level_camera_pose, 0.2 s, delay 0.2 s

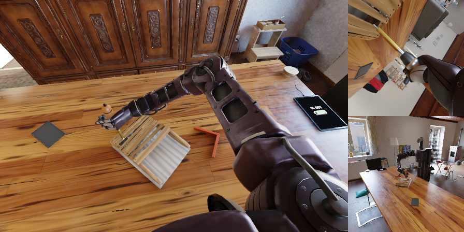R -271 480 350, -95 11 28, -26 19 -95, 0, tips 16 59 95, 18 63 105, 4 35 101, -10 50 101, -21 75 92. Base. Head -24 53. Camera 684, 0 80 60, 100 0 0
R432620338405511528474519405000t500500500i500500500m500500500r500500500l500500500 B500500500 E500500

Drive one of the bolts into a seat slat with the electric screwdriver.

R432619336405512528474519405000t502520483i500491499m500495498l500503499
